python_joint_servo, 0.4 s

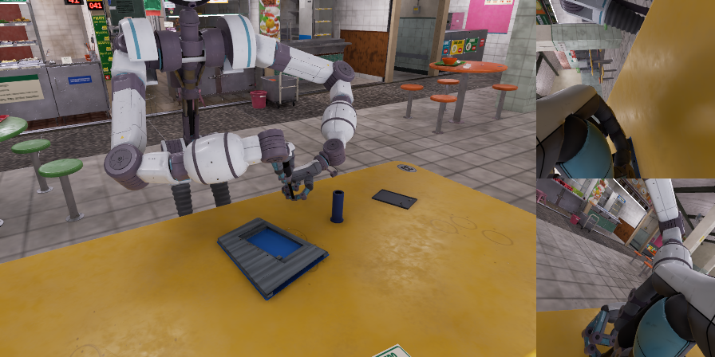R joints 66 16 -64 94 104 -80 -70, 478 187 934, -24 26 -93, -66 66 35, 24, tips 21 30 153, 33 72 154, 9 77 155. L joints 33 73 -55 111 138 -41 -172, 457 230 808, 59 -60 -54, 71 70 0, 0, tips 25 -50 133, 28 -66 135, 9 -55 81. Torso joints 519. Base. Camera 1529 -368 1458, -83 38 -42, 43 90 -3
right.servo_j([1.153, 0.280, -1.117, 1.632, 1.822, -1.398, -1.230])
right.gripper.move(0.024)
right.move_thumb(0.021, 0.030, 0.153)
right.move_index(0.033, 0.072, 0.154)
right.move_middle(0.009, 0.077, 0.155)
left.servo_j([0.567, 1.268, -0.967, 1.939, 2.414, -0.722, -3.010])
left.gripper.move(0.000)
left.move_thumb(0.025, -0.050, 0.133)
left.move_index(0.028, -0.066, 0.135)
left.move_middle(0.009, -0.055, 0.081)
torso.move(0.519)
base.move(0.000, 0.000, 0.000)

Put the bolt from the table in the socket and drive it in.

right.servo_j([1.159, 0.275, -1.120, 1.627, 1.819, -1.402, -1.226])
right.gripper.move(0.009)
right.move_thumb(0.024, 0.061, 0.144)
right.move_index(0.030, 0.056, 0.148)
right.move_middle(0.008, 0.059, 0.146)
left.servo_j([0.567, 1.270, -0.967, 1.940, 2.415, -0.723, -3.010])
left.move_thumb(0.025, -0.052, 0.132)
left.move_index(0.028, -0.064, 0.133)
